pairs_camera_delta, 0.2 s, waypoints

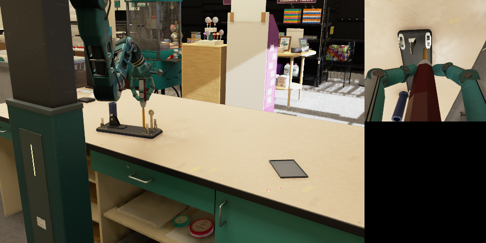R -178 -104 1625, -1 96 29, -83 16 -54, 24, tips 0 -23 152, 18 11 152, -15 8 152. Base. Camera 543, -1 -96 -28

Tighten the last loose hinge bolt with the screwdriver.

position x=+0 y=+0 z=-1 grip=-15 thumb thumb_x=-1 thumb_y=+29 thumb_z=-17 index index_x=-21 index_y=-20 index_z=-16 middle middle_x=+18 middle_y=-23 middle_z=-16 | base forward=+0 left=+0 turn_left=+0.0
